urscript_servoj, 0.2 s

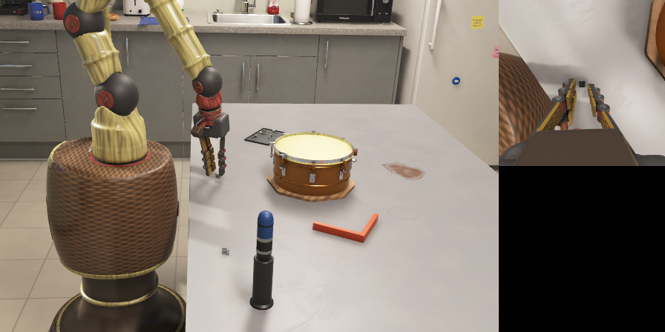R joints 26 -25 46 125 20 35 -104, 317 -79 38, 10 17 -98, 88 -48 0, 24. Torso joints 67. Base. Camera 264 -1623 694, 9 92 -39, 100 -8 3
servoj([0.4510, -0.4325, 0.8113, 2.1810, 0.3485, 0.6031, -1.8180])
rq_move(209)
set_torso([0.067])
set_base([0.000, 0.000, 0.0000])

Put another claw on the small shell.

servoj([0.4514, -0.4302, 0.8264, 2.1813, 0.3648, 0.5831, -1.8326])
rq_move(208)
